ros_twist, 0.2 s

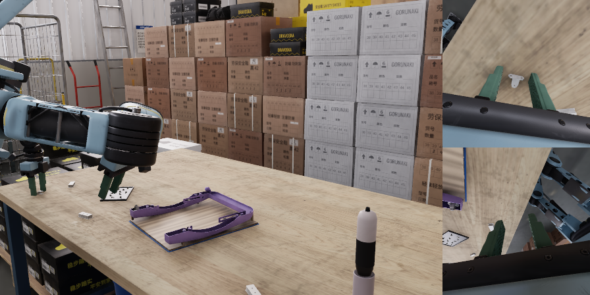R 346 -193 154, -18 40 -90, -91 -42 0, 40. L 371 410 14, 0 -1 -100, 85 53 0, 44. Base. Camera -189 -1209 514, 67 71 -22, 72 -69 -2

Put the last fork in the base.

right_twist: {linear: {x: 0.000, y: 0.000, z: 0.000}, angular: {x: 0.00, y: 0.00, z: 0.00}}
right_gripper: {position: 0.040}
left_twist: {linear: {x: 0.000, y: 0.000, z: 0.000}, angular: {x: -0.01, y: 0.02, z: 0.00}}
left_gripper: {position: 0.041}
cmd_vel: {linear: {x: 0.000, y: 0.000}, angular: {z: 0.00}}
